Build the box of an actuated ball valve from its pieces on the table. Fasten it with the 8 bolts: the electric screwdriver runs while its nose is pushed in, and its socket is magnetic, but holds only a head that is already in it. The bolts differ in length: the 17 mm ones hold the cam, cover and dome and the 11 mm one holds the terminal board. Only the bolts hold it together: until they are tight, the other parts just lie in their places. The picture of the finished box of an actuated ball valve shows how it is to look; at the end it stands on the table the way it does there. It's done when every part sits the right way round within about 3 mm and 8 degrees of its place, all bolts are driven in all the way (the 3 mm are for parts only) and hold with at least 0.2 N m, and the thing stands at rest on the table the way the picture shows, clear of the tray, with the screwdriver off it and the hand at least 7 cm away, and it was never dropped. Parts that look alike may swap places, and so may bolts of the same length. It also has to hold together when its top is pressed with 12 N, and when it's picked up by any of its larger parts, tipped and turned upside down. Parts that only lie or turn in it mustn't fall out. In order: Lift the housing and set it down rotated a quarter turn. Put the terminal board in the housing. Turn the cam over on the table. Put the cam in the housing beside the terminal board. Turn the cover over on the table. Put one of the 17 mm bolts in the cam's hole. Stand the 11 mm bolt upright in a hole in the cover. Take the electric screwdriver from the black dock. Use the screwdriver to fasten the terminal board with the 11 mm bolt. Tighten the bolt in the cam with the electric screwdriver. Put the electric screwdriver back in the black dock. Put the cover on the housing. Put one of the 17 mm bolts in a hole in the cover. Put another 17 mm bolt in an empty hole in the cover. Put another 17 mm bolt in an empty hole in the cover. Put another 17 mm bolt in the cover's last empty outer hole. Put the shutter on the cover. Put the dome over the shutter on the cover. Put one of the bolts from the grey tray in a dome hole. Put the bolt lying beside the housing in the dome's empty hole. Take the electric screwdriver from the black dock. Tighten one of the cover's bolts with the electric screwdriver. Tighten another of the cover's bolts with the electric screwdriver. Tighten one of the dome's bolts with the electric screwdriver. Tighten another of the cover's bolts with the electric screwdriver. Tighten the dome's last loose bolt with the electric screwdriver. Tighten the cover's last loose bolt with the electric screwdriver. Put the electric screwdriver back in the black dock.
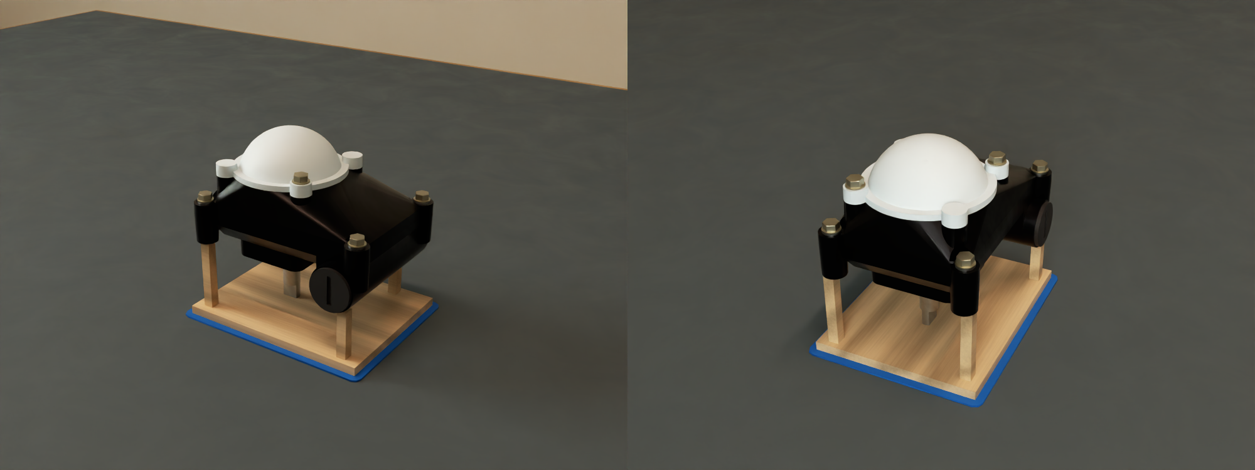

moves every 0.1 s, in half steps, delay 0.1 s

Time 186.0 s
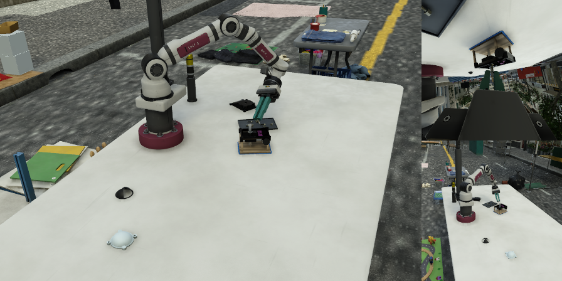C528 R536672606459554426580482442008

R487482457491514537500
R490496469494512526500
R493508480497510516500
R495516490499506508500
R500518494
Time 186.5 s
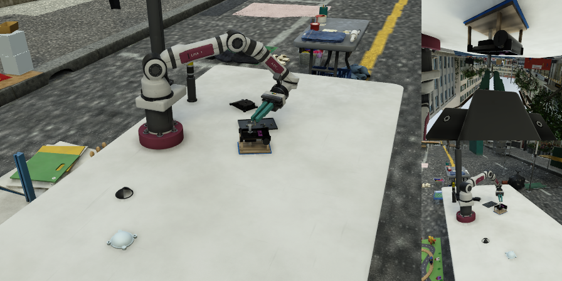C528 R532667595438530427577503436008

R500514498
R502510500
hold
hold
hold
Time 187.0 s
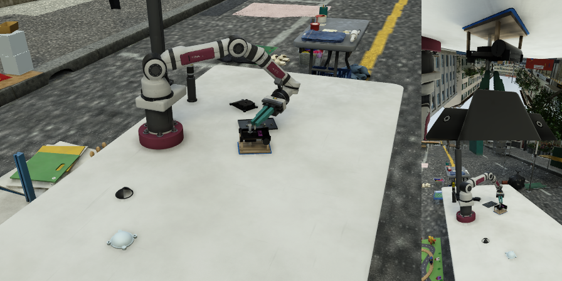C528 R532671594436529428576505435008

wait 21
R500502500
R500506500
R500508500
hold
hold
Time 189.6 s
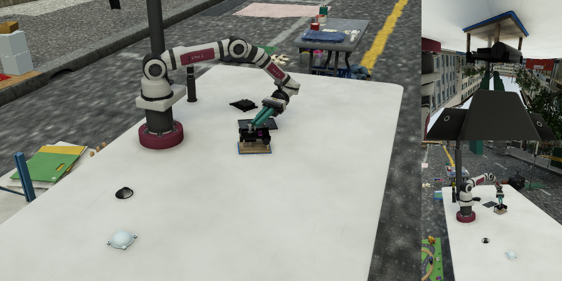C528 R532672594436529428576505435008

hold
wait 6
R500502500502500496500
R500504500504500494500
R500506500
R500506498
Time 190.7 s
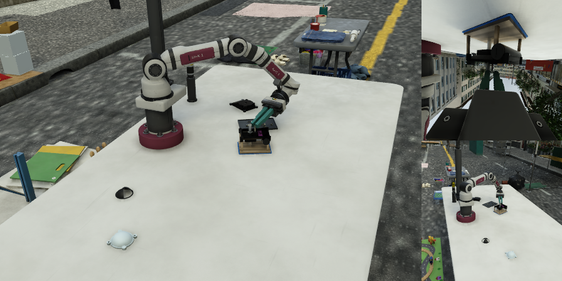C528 R532672594437531429576504435008

R500506498
R500504500
R500506502
R502506502
R500506504
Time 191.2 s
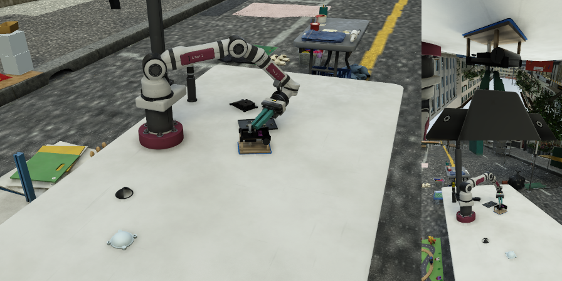C528 R532674594437531429576504435008

R500504504
R500506502
R500508500
R500500500
hold
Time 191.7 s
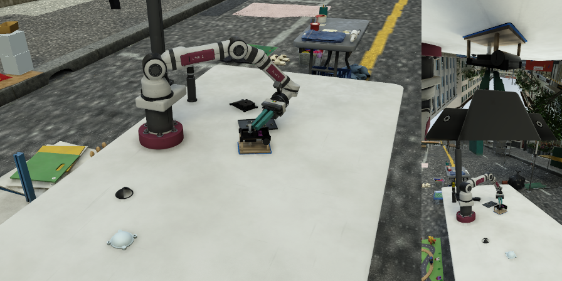C528 R532675594437531429576504435008

hold
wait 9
R500502500
hold
R502502498
hold
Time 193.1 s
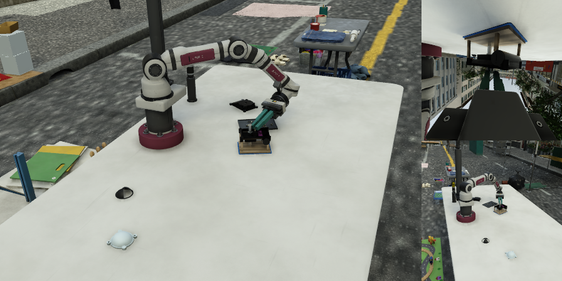C528 R532675594437531429576504435008

R502504496
hold
R500504498
hold
hold
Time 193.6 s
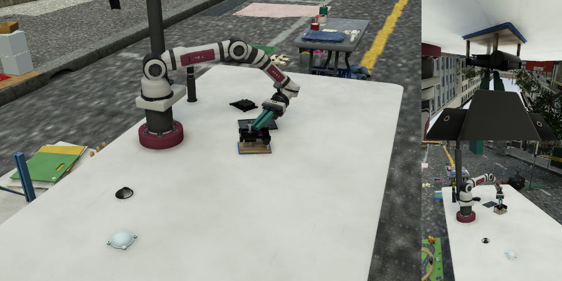C528 R532675594437531429576504435008

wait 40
R502502498500500500500
hold
hold
R502502500500500500515
R502502500500500500503
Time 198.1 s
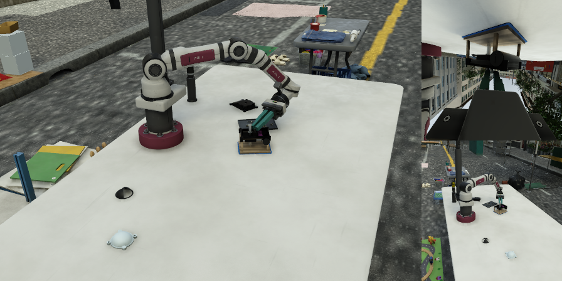C528 R532675594437531429575504434008

R504500500
R504498502
R504492506
R509484509
R511478513502498498500
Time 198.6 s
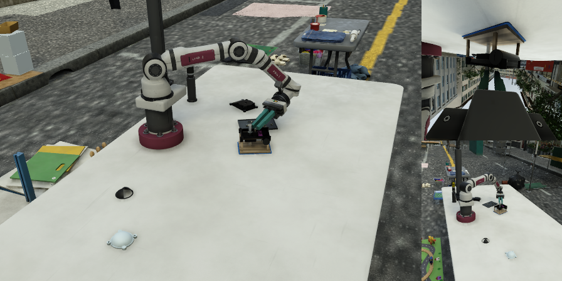C528 R533674594437531429575504434011

R513478519504494496500
R516484527508490493500
R516492531513486489500
R515508539521488482500
R517522545530490474500
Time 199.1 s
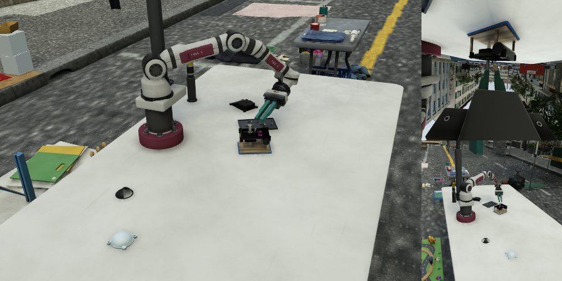C528 R536670600443538427580504440011

R516530553536498463500
R516534561539510457500
R515536567543522453500
R515534567545532451500
R515530565543542449500
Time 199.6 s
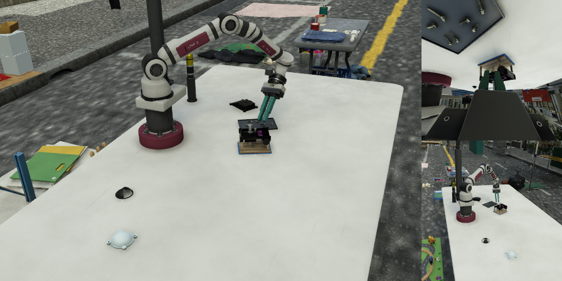C528 R541677614461574445578495438011

R518526563541548451500
R520522559537552453500
R518520555535554457500
R515518547531552462500
R515518539526546468500
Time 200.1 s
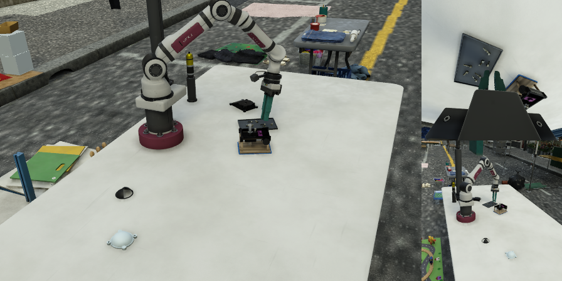C528 R546685632488599489537494407011

R514518527520536477500
R509520515513524485500
R505520508507514491500
R502516504
R500510500
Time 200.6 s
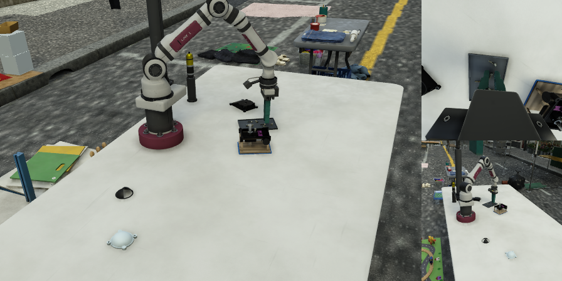C528 R548689637503600502513502401011

hold
hold
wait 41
R500502500
hold
R502502500
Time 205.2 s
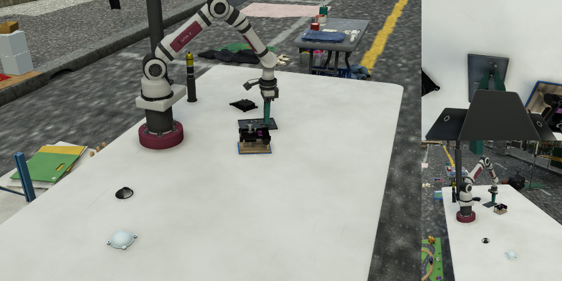C528 R548691637503600503513502401011

R500504500
R500506502
R500504504
R498504506500500498500
R497502508
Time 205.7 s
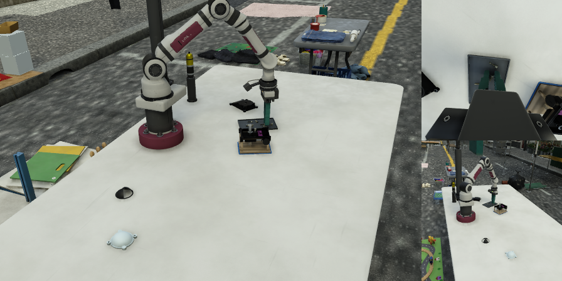C528 R549691637503600503513502401011

R497502508
R497500508
R497500508
R498498506
hold
